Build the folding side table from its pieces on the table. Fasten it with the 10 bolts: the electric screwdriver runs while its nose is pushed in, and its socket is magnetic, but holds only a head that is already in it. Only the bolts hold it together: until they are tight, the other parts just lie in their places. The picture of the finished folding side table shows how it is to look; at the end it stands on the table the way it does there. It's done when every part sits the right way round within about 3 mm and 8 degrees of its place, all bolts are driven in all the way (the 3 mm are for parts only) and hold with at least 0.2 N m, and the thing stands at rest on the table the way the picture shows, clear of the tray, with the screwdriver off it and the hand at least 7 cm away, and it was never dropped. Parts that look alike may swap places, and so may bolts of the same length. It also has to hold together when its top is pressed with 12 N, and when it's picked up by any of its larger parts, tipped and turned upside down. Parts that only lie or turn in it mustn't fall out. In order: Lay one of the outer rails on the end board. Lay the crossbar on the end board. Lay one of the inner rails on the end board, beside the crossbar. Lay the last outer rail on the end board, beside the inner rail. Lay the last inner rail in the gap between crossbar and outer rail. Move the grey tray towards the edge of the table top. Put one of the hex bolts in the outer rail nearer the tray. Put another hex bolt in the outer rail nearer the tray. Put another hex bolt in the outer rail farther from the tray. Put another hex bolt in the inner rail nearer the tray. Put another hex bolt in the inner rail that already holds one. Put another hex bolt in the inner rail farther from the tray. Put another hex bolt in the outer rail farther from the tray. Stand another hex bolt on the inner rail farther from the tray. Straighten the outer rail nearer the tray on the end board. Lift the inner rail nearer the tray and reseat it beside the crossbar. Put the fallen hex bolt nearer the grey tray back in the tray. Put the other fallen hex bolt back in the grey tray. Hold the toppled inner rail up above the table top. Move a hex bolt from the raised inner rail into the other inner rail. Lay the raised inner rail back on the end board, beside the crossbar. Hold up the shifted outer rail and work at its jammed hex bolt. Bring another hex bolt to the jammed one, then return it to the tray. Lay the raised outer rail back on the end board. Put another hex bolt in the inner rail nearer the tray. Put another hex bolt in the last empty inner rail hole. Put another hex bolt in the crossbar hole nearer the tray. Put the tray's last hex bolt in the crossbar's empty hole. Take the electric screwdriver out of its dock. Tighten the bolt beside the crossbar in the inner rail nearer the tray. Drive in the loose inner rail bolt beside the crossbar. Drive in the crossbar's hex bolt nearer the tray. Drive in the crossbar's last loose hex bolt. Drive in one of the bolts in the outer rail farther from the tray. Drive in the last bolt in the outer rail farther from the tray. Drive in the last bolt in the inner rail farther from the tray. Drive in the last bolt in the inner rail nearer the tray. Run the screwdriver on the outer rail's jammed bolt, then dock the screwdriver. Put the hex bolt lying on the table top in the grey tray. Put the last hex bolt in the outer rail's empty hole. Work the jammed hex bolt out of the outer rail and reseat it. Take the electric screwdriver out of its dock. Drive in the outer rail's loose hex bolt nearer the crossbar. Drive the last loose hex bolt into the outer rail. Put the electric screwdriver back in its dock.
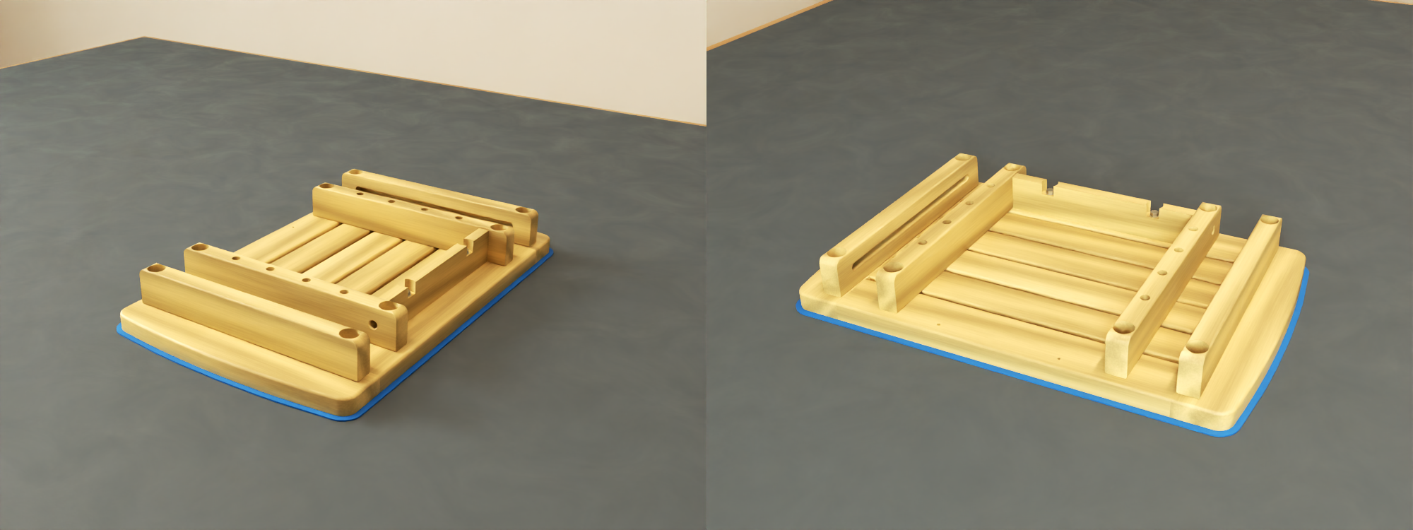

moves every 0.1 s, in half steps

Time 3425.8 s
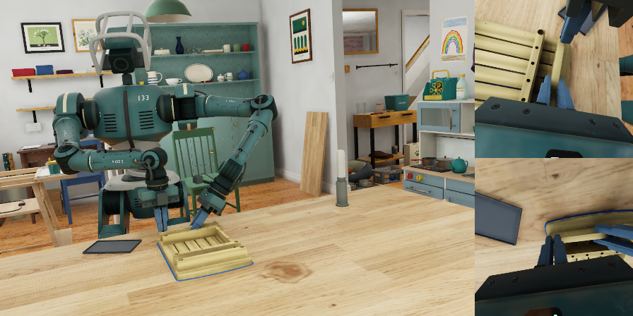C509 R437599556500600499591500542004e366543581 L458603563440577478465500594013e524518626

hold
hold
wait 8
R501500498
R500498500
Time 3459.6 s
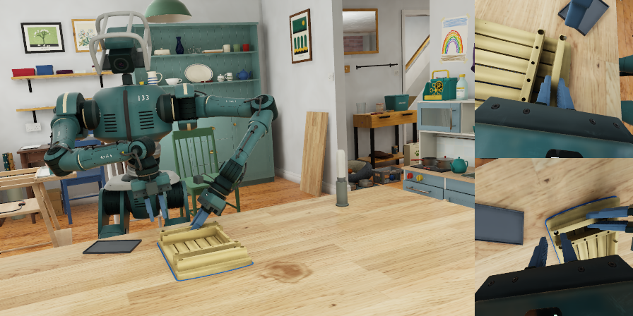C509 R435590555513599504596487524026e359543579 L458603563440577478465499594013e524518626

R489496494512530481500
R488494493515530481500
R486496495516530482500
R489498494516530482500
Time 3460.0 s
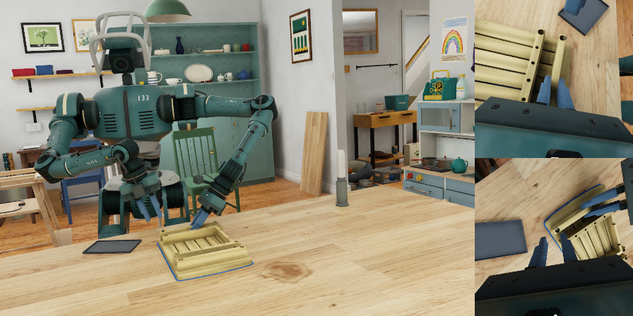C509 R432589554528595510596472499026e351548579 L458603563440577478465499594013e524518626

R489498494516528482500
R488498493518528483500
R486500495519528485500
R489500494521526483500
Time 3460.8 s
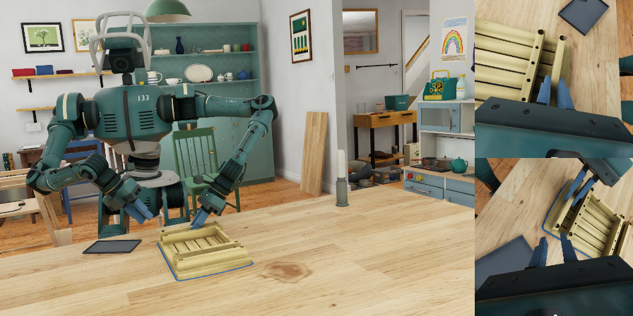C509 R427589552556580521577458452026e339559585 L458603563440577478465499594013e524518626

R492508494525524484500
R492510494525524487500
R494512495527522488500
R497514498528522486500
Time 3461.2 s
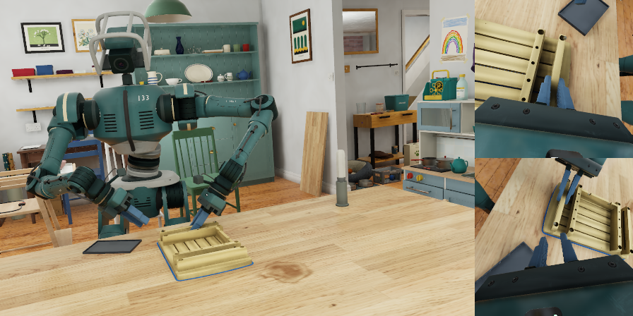C509 R425591551568569525563463432026e336563589 L458603563440577478465499594013e524518626

R501516498528520486500
R500516500530520487500
R503514500530518487500
R506514499531516486500
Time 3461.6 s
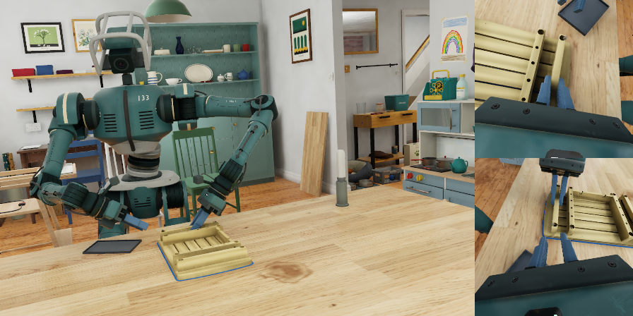C509 R425594551577558528551472418026e336568593 L458603563440577478465499594013e524518626

R507516500532516487500
R508514503533516490500
R508514503531514489500e508508509
R509514502528512489500
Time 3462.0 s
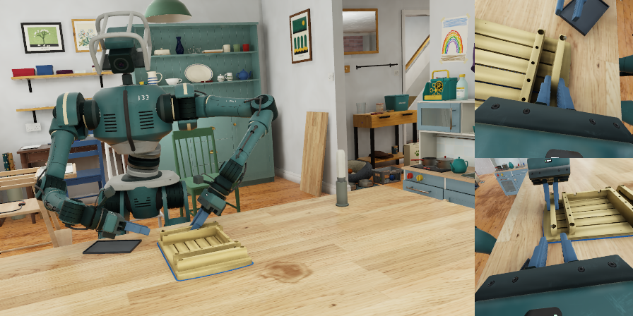C509 R427598551585542531538492408026e339570596 L458603563440577478465499594013e524518626

R509516502524508491500
R510514503518506493500
R508510503510504497500
R504508501
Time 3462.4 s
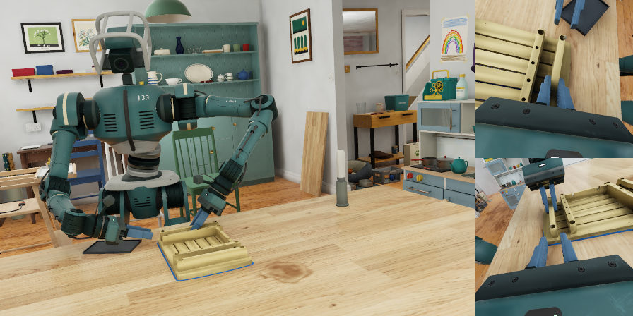C509 R429600552588535532534501406026e342571597 L458603563440577478465499594013e524518626

hold
R501502498
hold
hold
R500500500
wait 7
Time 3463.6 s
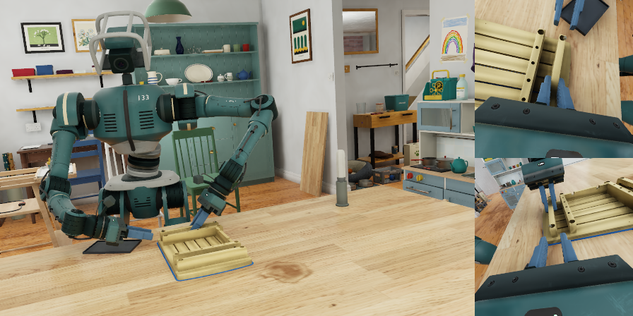C509 R429601552588535532534501406026e342571597 L458603563440577478465499594013e524518626

hold
hold
hold
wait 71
R504502501
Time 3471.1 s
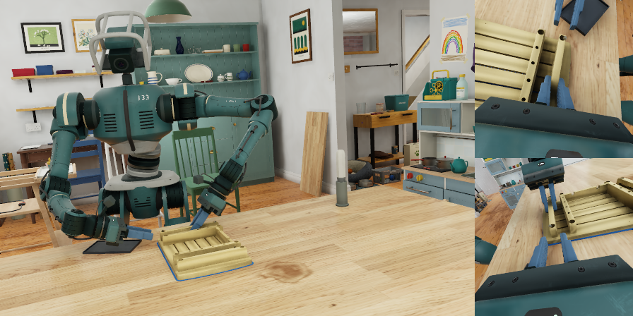C509 R429601552588535532534501406026e342571597 L458603563440577478465499594013e524518626

R510504503501500498500
R513504502
R512502501
R510504503
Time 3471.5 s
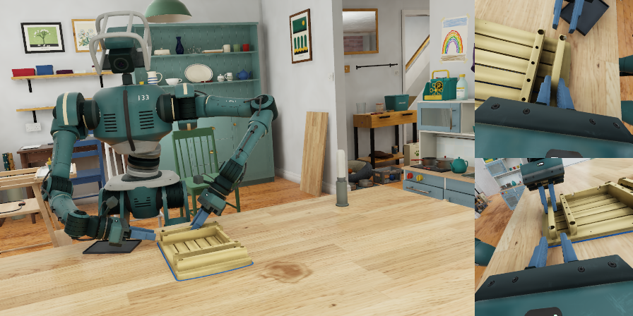C509 R431601553588534532534501406026e344571597 L458603563440577478465499594013e524518626

R512504504
R512504504
R512504504
R509504504
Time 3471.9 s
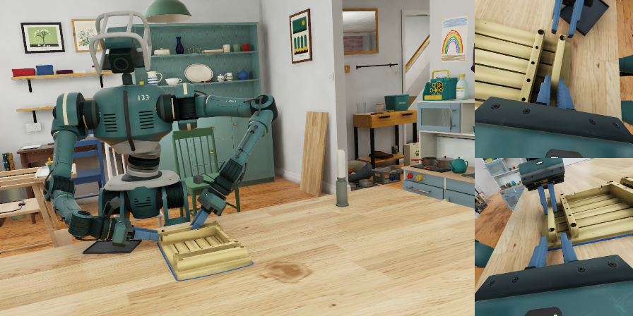C509 R433602553588534532534501406026e345571598 L458603563440577478465499594013e524518626

R509504504
R510504503
R510504503
R510504503
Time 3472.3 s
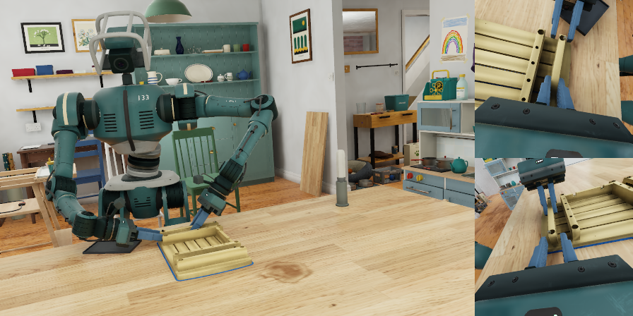C509 R436603554588534532534501406026e347572598 L458603563440577478465499594013e524518626

R510504503
R508504503
R506502502
hold
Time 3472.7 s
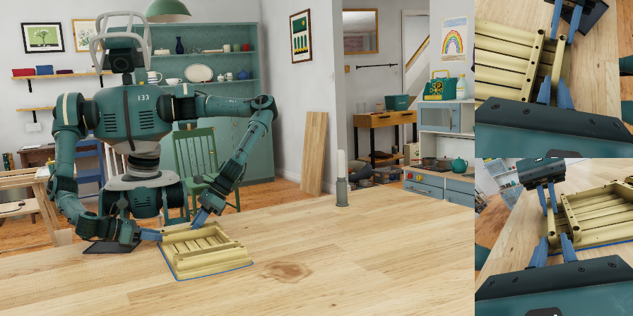C509 R437604555588534532534501406026e348572598 L458603563440577478465499594013e524518626

hold
hold
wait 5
R500502500500500500474
hold
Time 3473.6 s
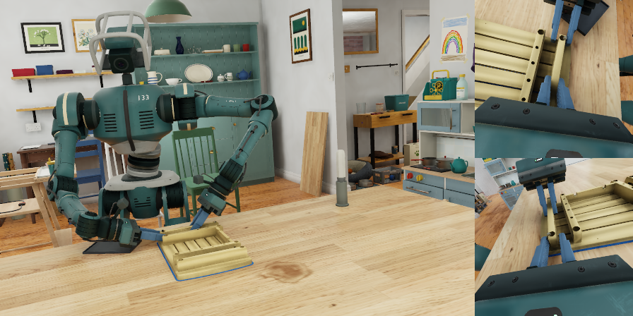C509 R437604555588534532534501406017e348572598 L458603563440577478465499594013e524518626

hold
hold
hold
hold
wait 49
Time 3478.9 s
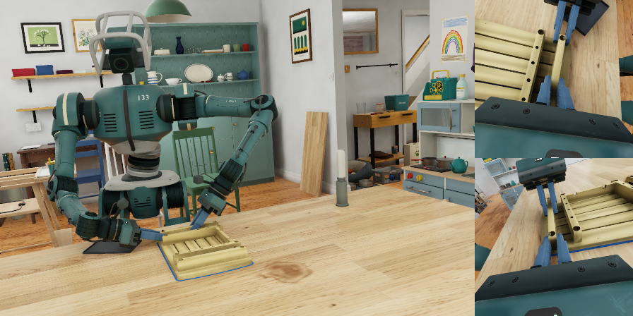C509 R437604555588534532534501406013e348572598 L458603563440577478465499594013e524518626

hold
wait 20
L501502498500500500514
L501502498500500500513
hold
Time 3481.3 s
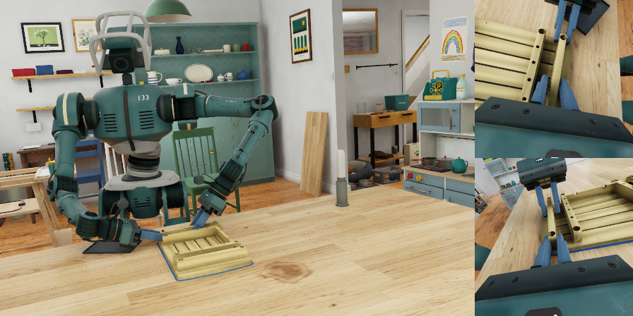C509 R437604555588534533534501406013e348572598 L459603563440577478465499594026e524518626

hold
hold
L500494500
L502488501
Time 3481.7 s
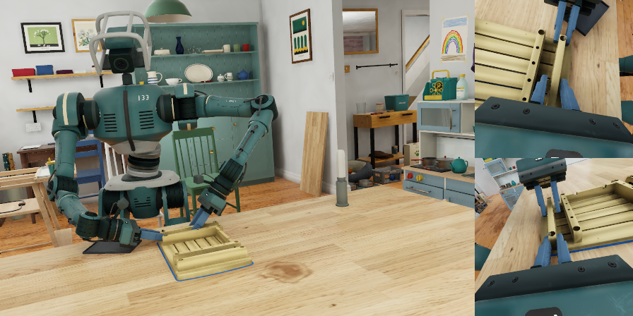C509 R437604555588534533534501406013e348572598 L459602563440577478465499594026e524518626

L504480501
L504472501
L506468502
L508466503
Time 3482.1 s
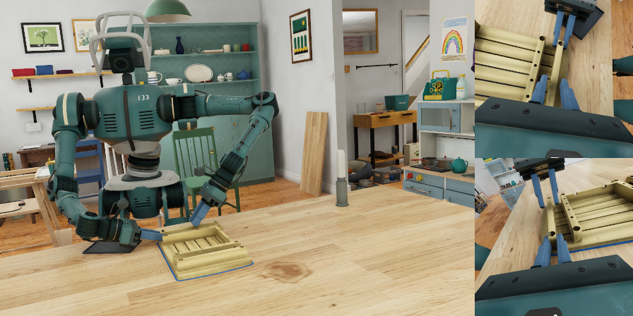C509 R437604555588534533534501406013e348572598 L460596563440577478465499594026e525515629

L504474501500504497500
L502486501495508494484
L498490499491514488500
L494488498489520484500e496490492
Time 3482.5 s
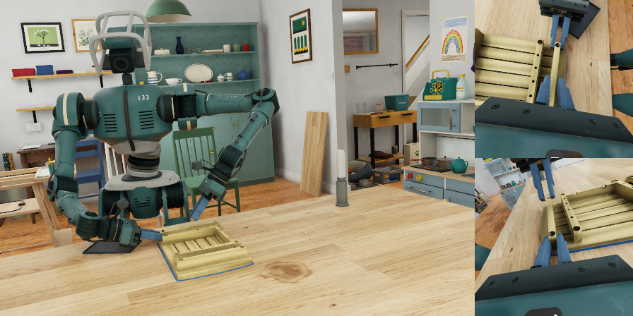C509 R437604555588534533534501406013e348572598 L460593563443579479473506596010e526512630

L490488497487526480500
L487490498487528478500
L485492496487530478500
L485494496489530479500
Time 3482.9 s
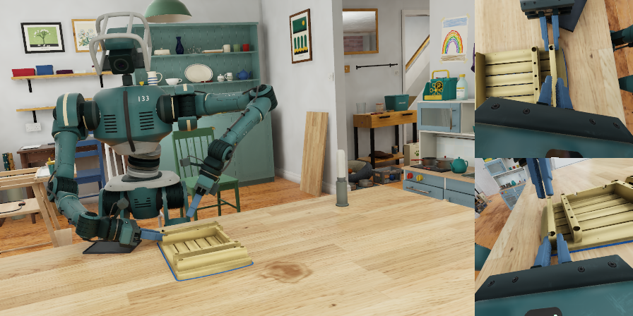C509 R437604555588534533534501406013e348572598 L458591563451585482492516598010e523509625

L485496496489532479500
L484496495491532478500
L484498495491532478500
L485498494492532481500
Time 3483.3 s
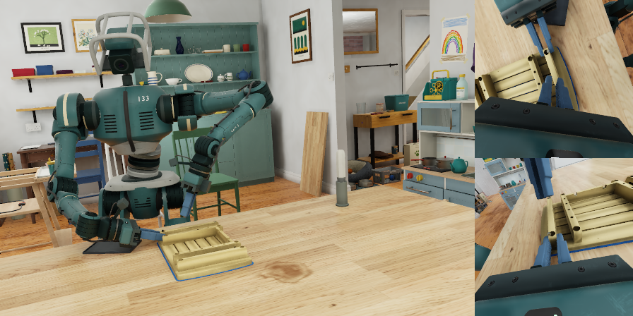C509 R437604555588534533534501406013e348572598 L454590561463592486522523595010e519505619

L484500495492532481500
L482498494493532480500
L484500495495532481500
L484500495496534482500
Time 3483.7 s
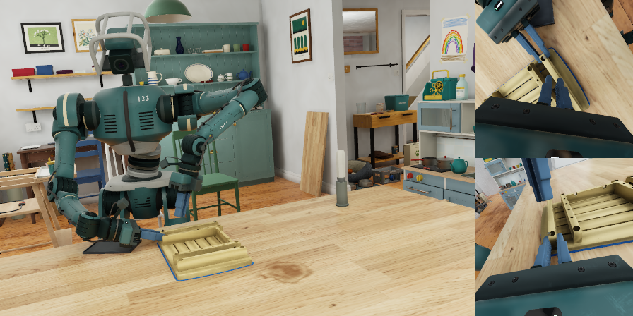C509 R437604555588534533534501406013e348572598 L450590560474596490548522585010e514503612

L484502495496534482500
L482502494499534482500
L482502494499534482500e461486465
L484502495499534482500
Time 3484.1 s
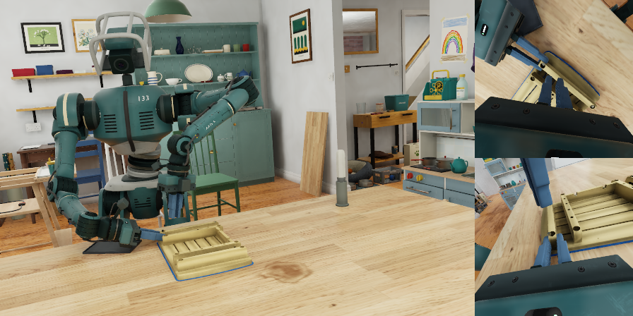C509 R437604555588534533534501406013e348572598 L446590559485599494571515569010e506501605

L484502495501534483500
L484504495502536484500
L482506494504534485500
L482506497502530487500
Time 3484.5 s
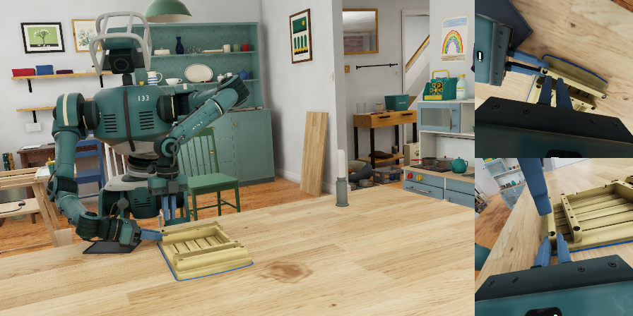C509 R437604555588534533534501406013e348572598 L443591558495600498586506551010e498500598

L481506495501524488500
L482506494502516491500
L483508492502508497500
L486508495
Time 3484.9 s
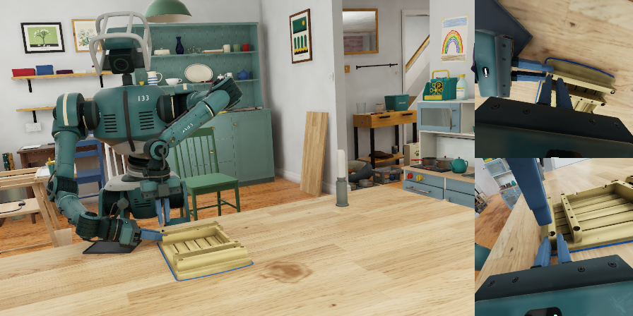C509 R437604555588534533534501406013e348572598 L439592556500600500592500540010e492501594

L490506497
L491504498
L494504498
hold
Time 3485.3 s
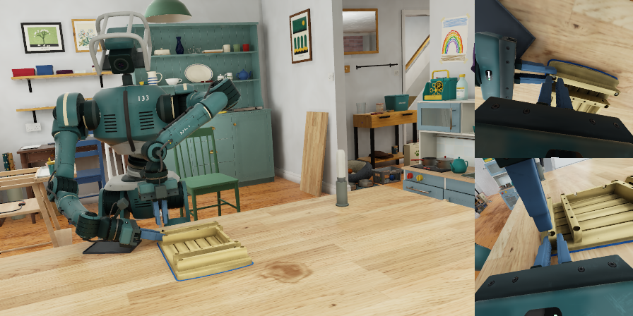C509 R437604555588534533534501406013e348572598 L437593556500600500592500540010e491502593

hold
hold
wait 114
L500508500500496500500e494496498
L500514500500494500500
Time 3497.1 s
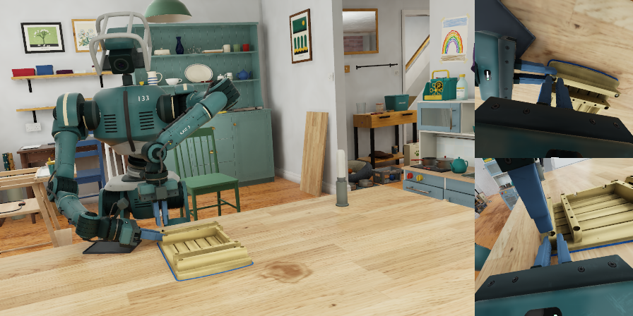C509 R437604555588534532534501406013e348572598 L437594556500600500591500541010e490502593

L500516500500494500500
L502516501
L500514500
L500510500
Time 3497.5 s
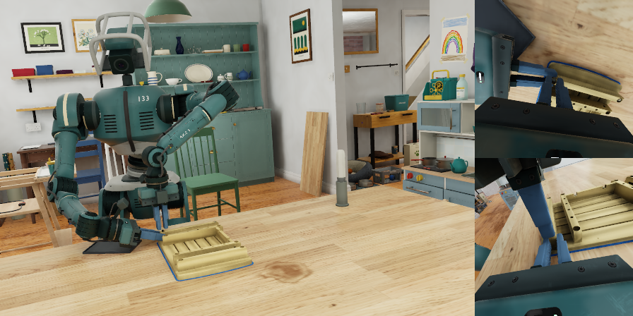C509 R437604555588534532534501406013e348572598 L437597556500600500590500543010e489503593

L500506500
hold
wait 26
L501502498
L501504498
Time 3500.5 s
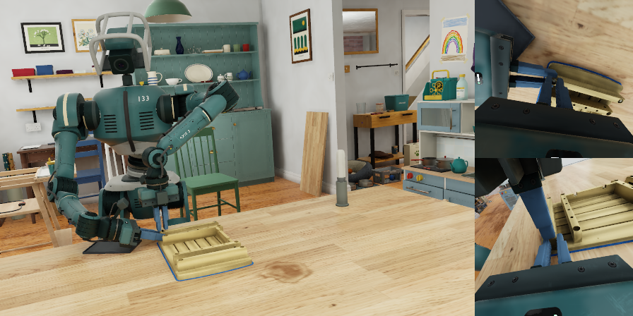C509 R437604555588534532534501406013e348572598 L437598556500600500590500543010e489504593

L500504500
L499504502
hold
L500502500
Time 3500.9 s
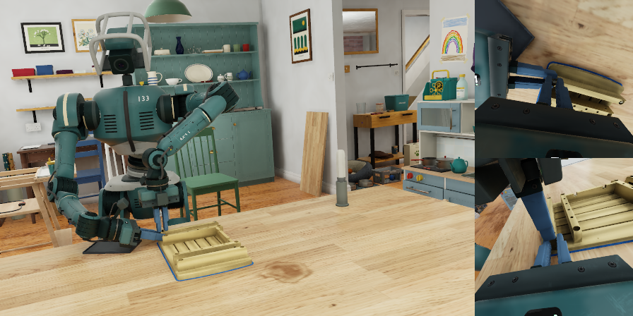C509 R437604555588534532534501406013e348572598 L437599556500600500590500543010e489504592

L501502498
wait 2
L500502500
L500504500
hold
L500500500
hold
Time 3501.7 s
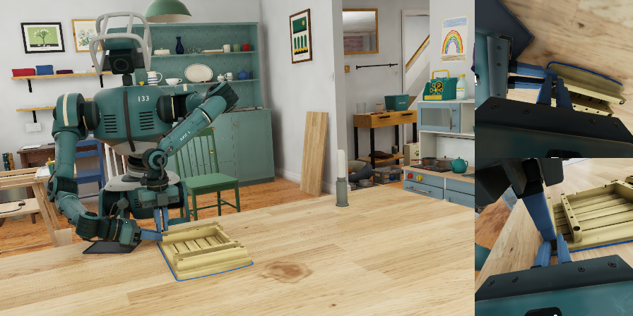C509 R437604555588534532534501406013e348572598 L437599556500600500590500543010e489505592

hold
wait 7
L500500500500500500490
hold
hold
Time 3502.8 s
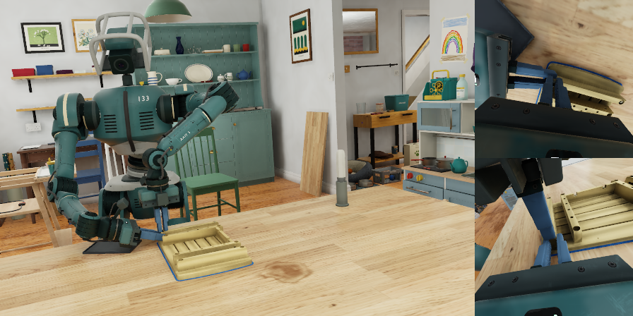C509 R437604555588534532534501406013e348572598 L437599556500600500590500543006e489505592

hold
hold
hold
L501502498
hold
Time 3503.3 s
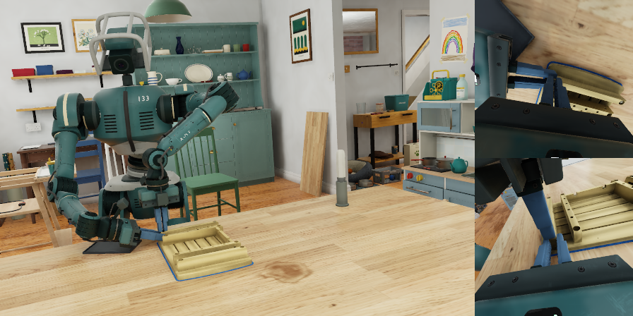C509 R437604555588534532534501406013e348572598 L437599556500600500590500543004e489505592

hold
hold
hold
hold
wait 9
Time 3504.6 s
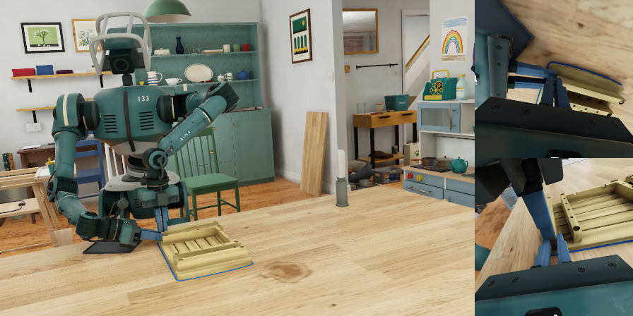C509 R437604555588534532534501406013e348572598 L437599556500600500590500543004e489505592

hold
hold
hold
hold
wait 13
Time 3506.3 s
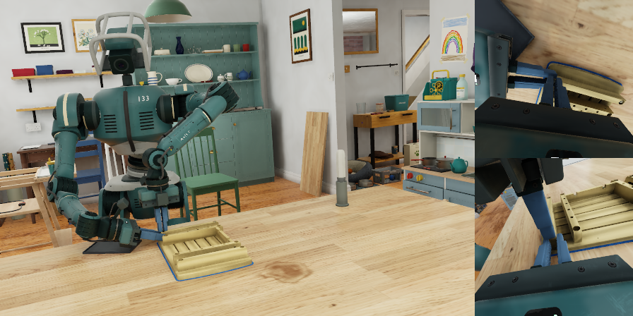C509 R437604555588534532534501406013e348572598 L437599556500600500590500543004e489505592

hold
hold
hold
hold
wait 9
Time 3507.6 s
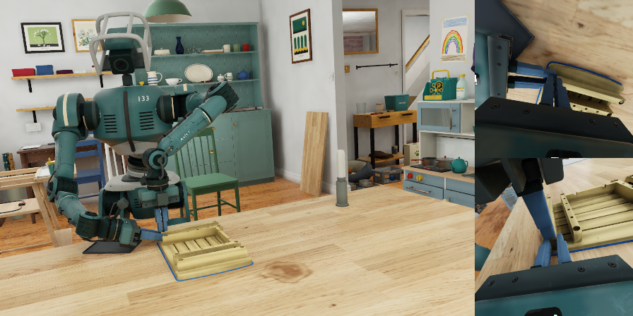C509 R437604555588534532534501406013e348572598 L437599556500600500590500543004e489505592

L500502500
hold
hold
hold
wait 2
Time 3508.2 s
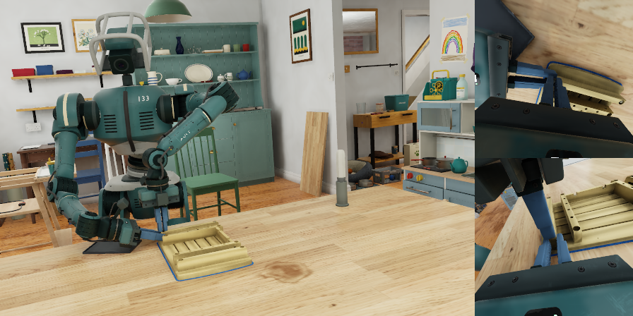C509 R437604555588534532534501406013e348572598 L437599556500600500590500543004e489505592

hold
hold
hold
hold
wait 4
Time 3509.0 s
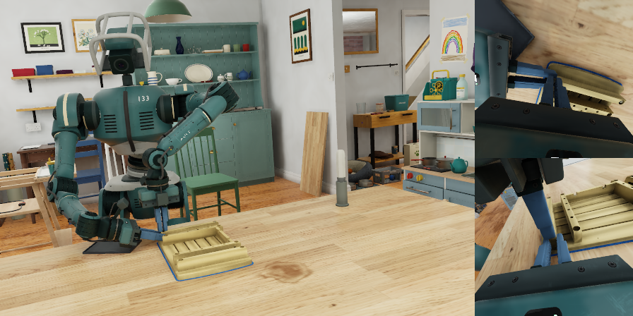C509 R437604555588534532534501406013e348572598 L437599556500600500590500543004e489505592

hold
hold
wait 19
R500502500 L500500500
R500504500
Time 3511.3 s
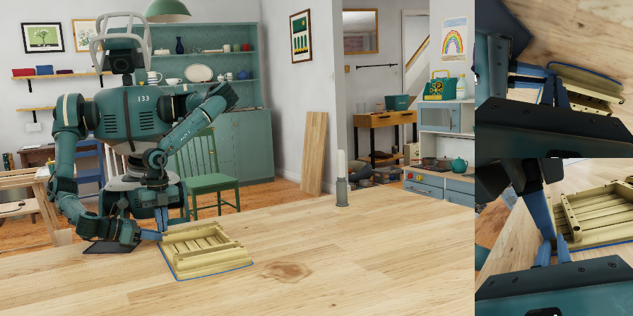C509 R437604555588534532534501406013e347572598 L437599556500600500590500543004e489505592

L500498500
R500506500
L500496500
R500508500
L503496500
hold
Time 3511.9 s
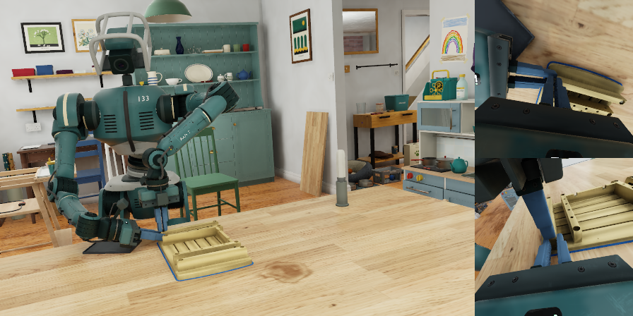C509 R437604555588534533534501406013e348572598 L437599556500600500590500543004e489505592

hold
hold
hold
hold
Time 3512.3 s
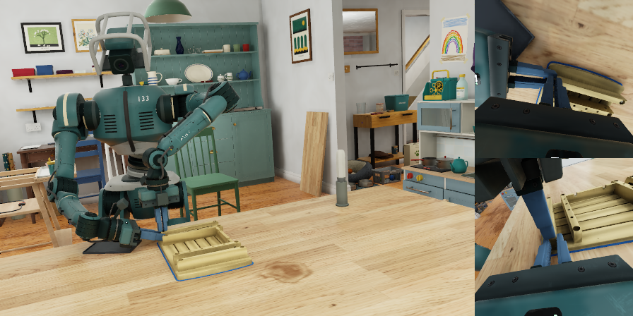C509 R437604555588534533534501406013e348572598 L437599556500600500590500543004e490505593

hold
hold
hold
hold
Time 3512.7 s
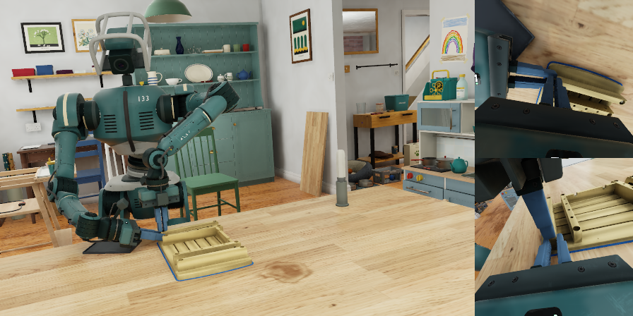C509 R437604555588534533534501406013e348572598 L437599556500600500590500543004e490505593

hold
hold
R500510500 L502494501
hold
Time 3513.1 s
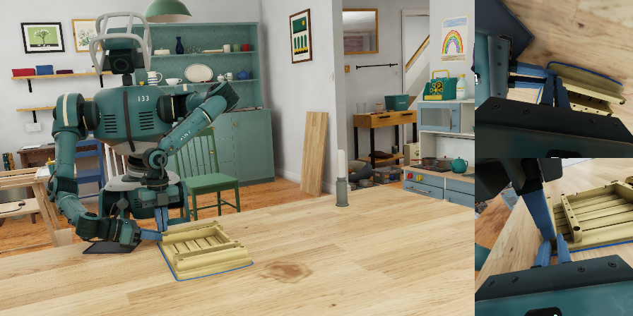C509 R437604555588534533534501406013e348572598 L437599556500600500590500543004e490505593

R500512500 L502492501
hold
R500514500
hold
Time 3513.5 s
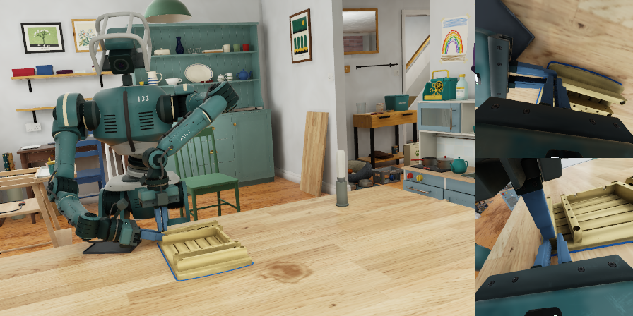C509 R437604555588533533535501406013e348572598 L437598556500600500590500543004e490505593

hold
L503492500501500498500
hold
hold
hold
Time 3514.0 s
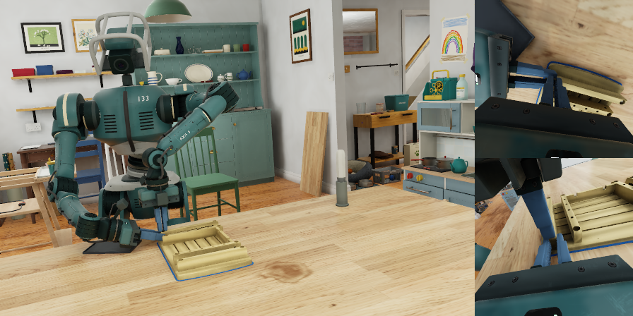C509 R437604555588533533535501406013e348572598 L437598556500600500590500543004e489505592

hold
hold
hold
R500514500499502504500
